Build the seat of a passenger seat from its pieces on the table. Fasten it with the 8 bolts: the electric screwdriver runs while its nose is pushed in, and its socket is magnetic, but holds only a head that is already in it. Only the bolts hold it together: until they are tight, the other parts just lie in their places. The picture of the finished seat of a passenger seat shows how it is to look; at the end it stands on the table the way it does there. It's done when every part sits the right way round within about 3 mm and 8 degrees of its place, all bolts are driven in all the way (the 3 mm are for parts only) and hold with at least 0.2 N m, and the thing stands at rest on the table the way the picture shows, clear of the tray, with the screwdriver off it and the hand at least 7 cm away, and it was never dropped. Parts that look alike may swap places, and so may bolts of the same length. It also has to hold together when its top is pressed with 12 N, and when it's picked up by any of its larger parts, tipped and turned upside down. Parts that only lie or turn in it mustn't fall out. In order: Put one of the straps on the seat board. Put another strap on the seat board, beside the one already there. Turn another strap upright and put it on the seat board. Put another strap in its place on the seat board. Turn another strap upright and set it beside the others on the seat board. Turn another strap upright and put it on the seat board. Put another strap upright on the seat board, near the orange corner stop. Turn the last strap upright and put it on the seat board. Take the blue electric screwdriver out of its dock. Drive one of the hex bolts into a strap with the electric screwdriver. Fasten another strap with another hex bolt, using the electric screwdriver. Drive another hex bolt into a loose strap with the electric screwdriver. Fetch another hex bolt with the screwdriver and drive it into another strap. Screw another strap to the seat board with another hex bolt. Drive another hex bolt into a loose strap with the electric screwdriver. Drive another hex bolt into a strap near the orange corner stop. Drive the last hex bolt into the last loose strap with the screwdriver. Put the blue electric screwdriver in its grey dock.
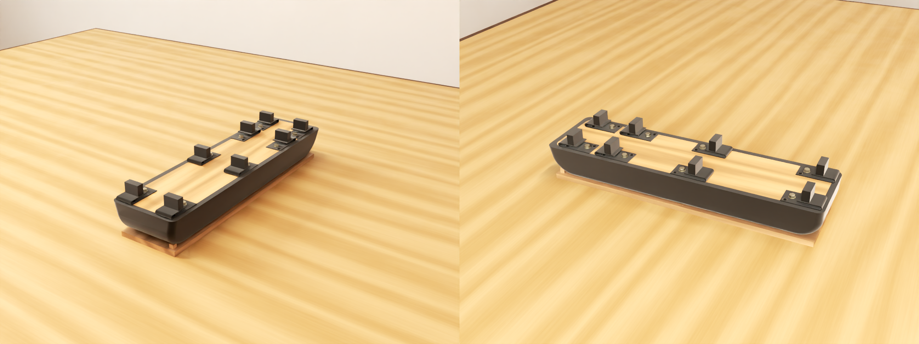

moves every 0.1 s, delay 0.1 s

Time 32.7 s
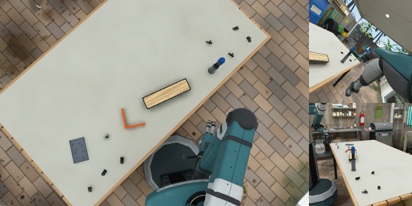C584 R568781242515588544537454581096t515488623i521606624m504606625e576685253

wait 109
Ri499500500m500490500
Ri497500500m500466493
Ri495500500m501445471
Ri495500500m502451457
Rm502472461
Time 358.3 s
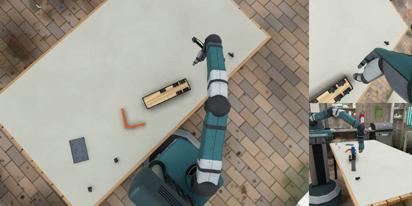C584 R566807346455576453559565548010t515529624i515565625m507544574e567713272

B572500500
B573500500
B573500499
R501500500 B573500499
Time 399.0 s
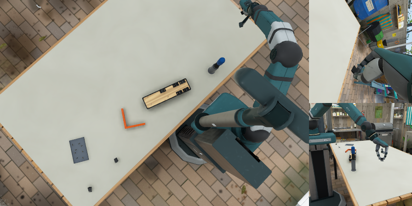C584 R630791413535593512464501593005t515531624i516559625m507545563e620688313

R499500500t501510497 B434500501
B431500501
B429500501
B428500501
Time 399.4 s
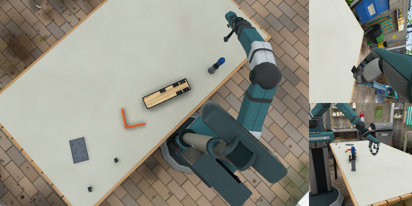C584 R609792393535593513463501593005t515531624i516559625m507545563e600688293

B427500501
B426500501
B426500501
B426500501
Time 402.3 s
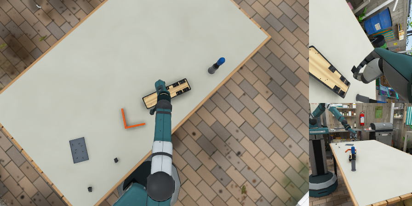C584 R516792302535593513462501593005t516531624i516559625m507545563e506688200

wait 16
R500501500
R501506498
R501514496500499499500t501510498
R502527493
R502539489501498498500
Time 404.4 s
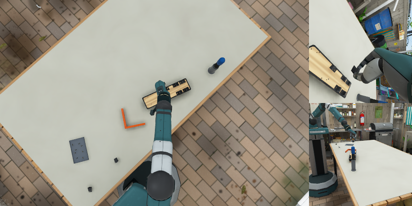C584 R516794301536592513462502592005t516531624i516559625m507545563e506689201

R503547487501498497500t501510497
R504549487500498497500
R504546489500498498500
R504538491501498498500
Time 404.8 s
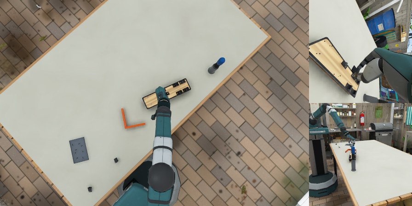C584 R518813296538591514459503591005t516531624i516559625m507545563e507697206

R502526494
R501516496
R501507498
hold
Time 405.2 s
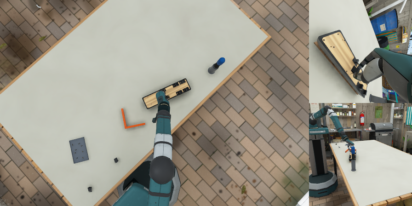C584 R519826294540590516458503591005t516531624i516559625m507545563e508704209

hold
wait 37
R500501500500500500500
R500503500
R501506500500501501500
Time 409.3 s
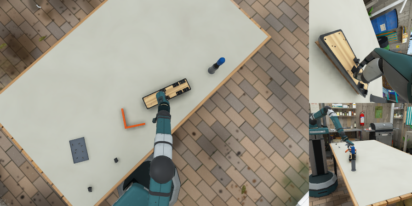C584 R519826294540590516458503591005t516531624i516559625m507545563e508705210

R501508500499501501500
R501508500
R500507501
R500506500
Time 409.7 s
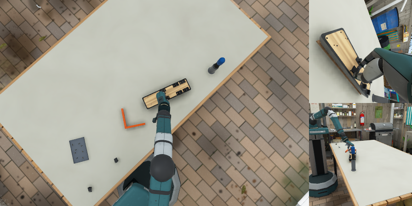C584 R519829294539591515459503591005t516531624i516559625m507545563e508707211

R500505500i502491497
R500504500
R500503500
R500502500i501491497
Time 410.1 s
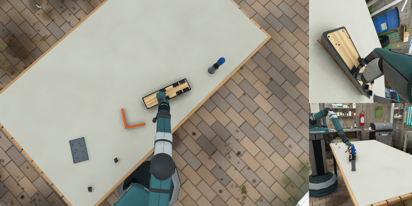C584 R519832294539591515459503591005t516531624i516559625m507545563e508709211

R499502500
hold
hold
hold
hold
hold
hold
hold
hold
hold
hold
hold
Rt502510497
hold
hold
hold
hold
hold
hold
hold
hold
hold
hold
Rt503510497
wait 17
Rt502508498i501494498
R500501500t500503499i500498499
R500500500t500499500i500501500
R500499500t500497500i500503500
R500498500t500499500i500501500
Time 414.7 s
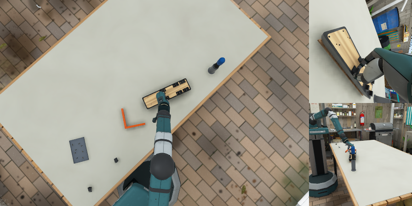C584 R519832294539591515459503591008t515529624i516560625m507545563e508709211

R500497499t501498500i500502500
R501496498500501501500t500496500i499507500m500500502
R502494496t500497500
R503492495t500497500i500506500m500499507
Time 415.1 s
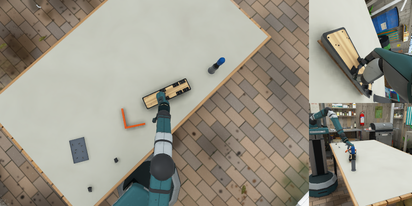C584 R519830293539591514460503591013t515526624i515565625m507545564e508708211

R503491493t500499501i500503500m499499504
R503491493500501500500t500499501m499499507
R503492494m499500505
R502495496m500500505
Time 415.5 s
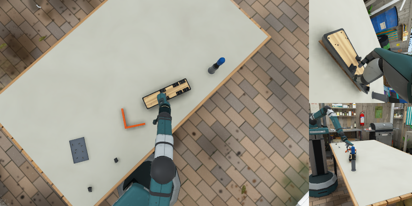C584 R520827290539591514461503592017t515524624i515569625m506543570e509704209

R501497498
hold
hold
hold
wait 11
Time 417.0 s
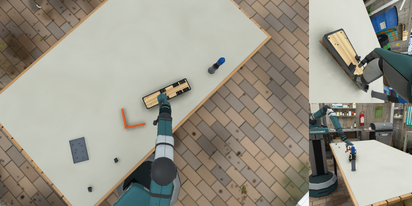C584 R521826290539591514461503592017t515524625i515570625m506543574e509702208

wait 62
R496498496500499500500
R491496492501498500500
R482493485501497500500
R473490478501495500500
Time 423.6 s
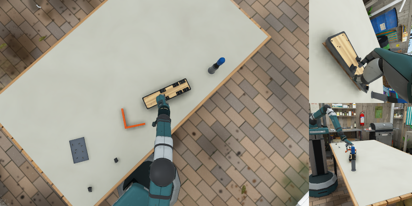C584 R518825287539591515459502591017t515524625i515570625m506543574e508701208

R466490472501493499500
R463491468501492499500t500499500i500501500
R461494467501492499500
R460497466501491500500
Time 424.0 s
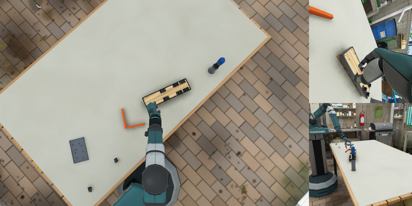C584 R503820275538590521450501586017t515524625i515570625m506543574e502693204

R460501466501491500500
R461505467501490500500
R464507471501491500500
R468508475500492500500
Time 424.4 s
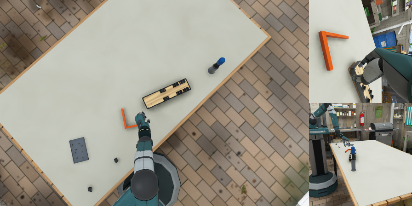C584 R487821261536589528438500579018t515523625i515571625m506543574e493688200

R476507482500494500500
R485505488500496500500
R493502494
hold
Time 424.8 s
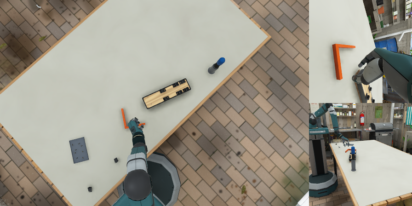C584 R479824254534589531432500574018t515523625i515571625m506543574e487689200

hold
hold
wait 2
B502500500
B509500500
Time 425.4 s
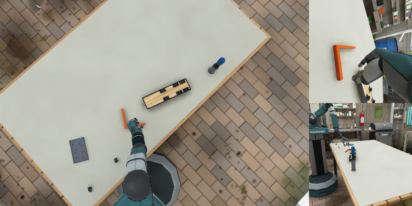C584 R478824254534589531432500574018t515523625i515571625m506543574e487689200

B519500500
R501501501 B530500500
B540500500
B549500501
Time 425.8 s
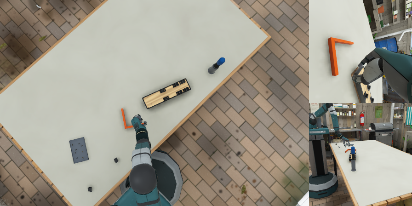C584 R485824261534589531432500574018t515523625i515571625m506543574e492689205

B556500501
R500500500 B562500501
B566500500
B568500501
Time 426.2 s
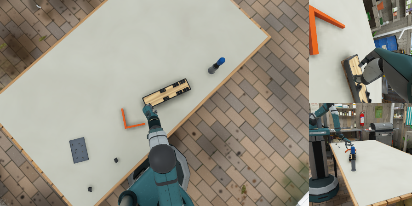C584 R502824279533589531432500573018t515523625i515571625m506543574e508689222

B567500501
B565500501
R500500500 B562500500
B557500500
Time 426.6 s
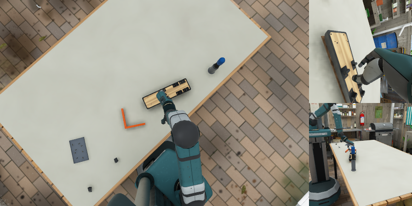C584 R522824299533589531432500573018t515523625i515571625m506543574e528689242

B550500500
B541500501
B532500501
B521500500
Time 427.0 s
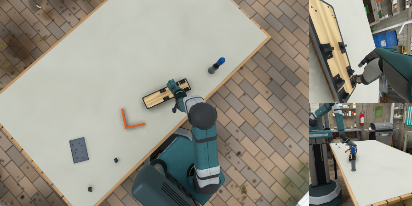C584 R536824314533589531432500573018t515523625i515571625m506543574e543689258

B510500500
R499499499 B503500503
R495499499500499500500 B500500511
R490500499500498500500 B499500522
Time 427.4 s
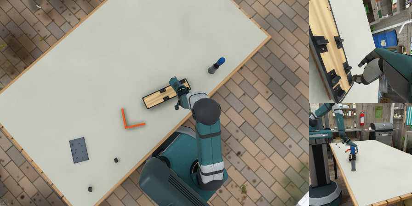C584 R537824316533589531431500573018t515523625i515571625m506543574e547689262

R484500498500496500500 B500500532
R480499496500495500500 B500500541
R480500495500495500500 B500500550
R481500495500496500500 B500500558
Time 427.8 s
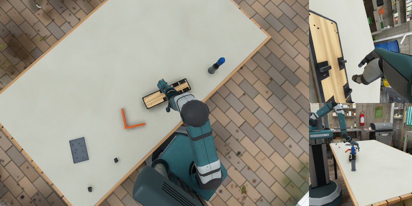C584 R517824313528589536421500561018t515523625i515571625m506543574e537689261

R482500494500496501500 B500500565
R485500494500497501500 B500500571
R487499493500497500500 B500500576
R489499494500497500500 B500500579
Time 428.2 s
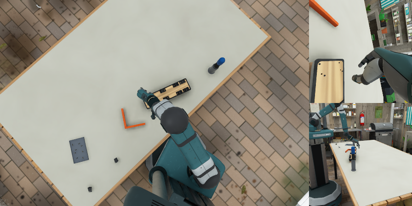C584 R485824300517589542408500539018t515523625i515571625m506543574e519690254

R492500495 B500500580
R495500496500499500500 B500500581
B500500580
B500500578
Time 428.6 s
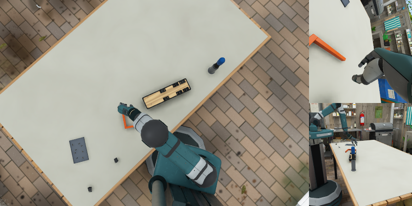C584 R457824279506589545401500513018t515523625i515571625m506543574e501690243

R501500501 B500500574
R503500503 B500500569
R505500506500502500500 B500500564
R506500509500503501500 B500500557
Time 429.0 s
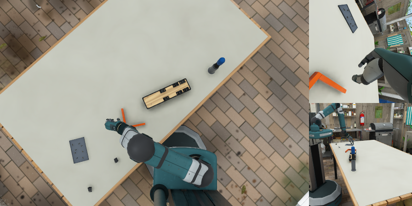C584 R439824257496589545400500492018t515523625i515571625m506543574e490690231

R507500511500503501500 B500500548
R509500513500503500500 B500500539
R510500515500504500500 B500500530
R510500517500504500500 B500500520
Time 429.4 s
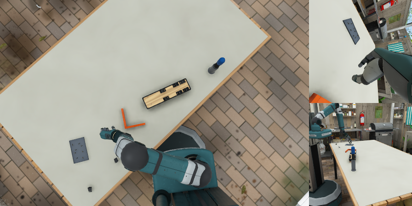C584 R433824246492589545401499483018t515523625i515571625m506543574e484690224

R510500518500504500500 B500500510
R510499519500504500500
R509499516500504500500
R506500511500503500500
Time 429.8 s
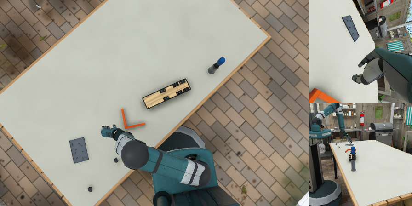C584 R435824250493589545401499487018t515523625i515571625m506543574e484689225

R504500507
hold
R501500501
hold
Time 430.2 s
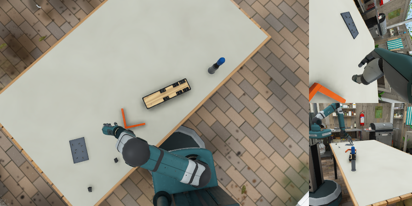C584 R437824253494589545401499489018t515523625i515571625m506543574e485689227

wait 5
R500500499
R501500494500499500500
R501499486500497500500
R502499475501494501500
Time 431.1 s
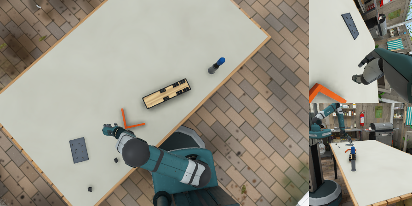C584 R437824251494589545401499488018t515523625i515571625m506543574e485689227

R503500463501491501500
R504502454501489501500
R504505449501488501500
R504508448500487501500
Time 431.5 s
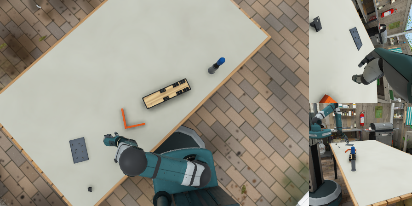C584 R438824235486588546403498474018t515523625i515571625m506543574e483689220

R504510448500487501500
R504512449500487501500
R504515451500487501500
R503517456500489501500
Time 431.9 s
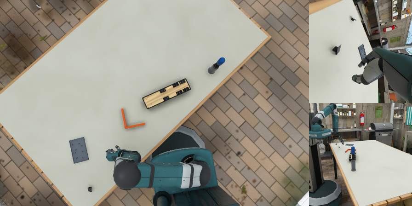C584 R439829213477587543410497456018t515523625i515571625m506543574e477693208

R503516462500490501500
R502513473500493501500
R502509483500496501500
R501504491
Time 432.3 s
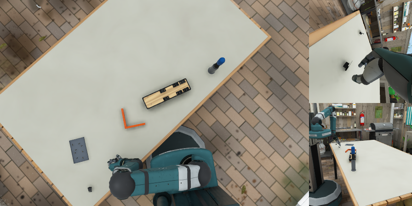C584 R440835200470587540416497445018t515523625i515571625m506543574e473700198

R500501496500499500500
hold
hold
hold
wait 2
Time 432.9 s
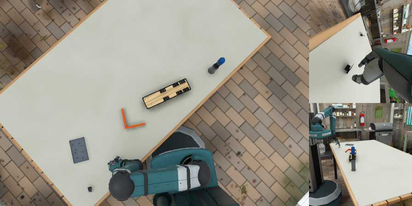C584 R440836198469587540417496444018t515523625i515571625m506543574e472701196

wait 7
R501501500
R502503499
R503506497500499500500
R503510495
R504513494500499500500
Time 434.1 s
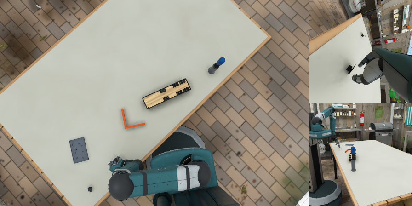C584 R441838197469587539418496443018t515523625i515571625m506543574e471702196

R503512495500499500500
R503510497500499500500
R502506498
R501503498
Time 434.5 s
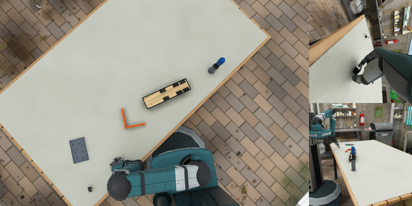C584 R442842196469587539418496442018t515523625i515571625m506543574e469708194

R500501499
hold
Rt500506500i500495500
hold
Rt500506500i500495500
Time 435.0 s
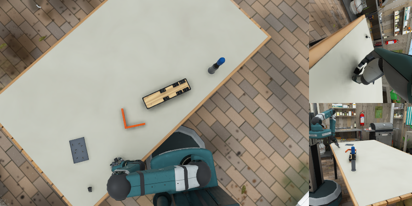C584 R442843195469587539419496442017t515524625i515570625m506543574e469709194

Rt500505500i500495500
Rt500505500i500495500
Rt500505500i500495500
Rt500503500
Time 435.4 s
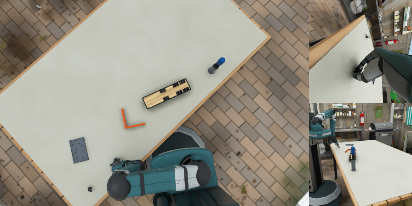C584 R442843195469587539419496442007t515531625i515564626m506543574e469709194

Rt500504499i500496499
Rt500508497i501492497m500500497
Rt501511496i502489496
Ri502490497m500500497
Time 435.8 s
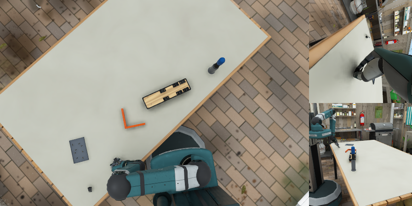C584 R442843195469587539419496442005t515533625i515562626m506543573e469709194

Rt501511497i502490497m500500497
Ri501490497m500500497
Rm500500497
Rm500500497
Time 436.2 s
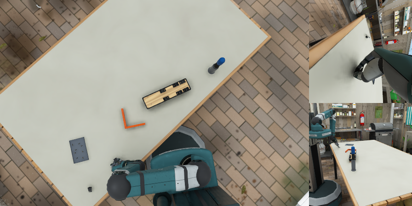C584 R442843195469587539419496442004t515533624i516561625m506544569e469709194

Rm500500497
Rm500500497
Rm500500497
R500498500
R500497500m500501498
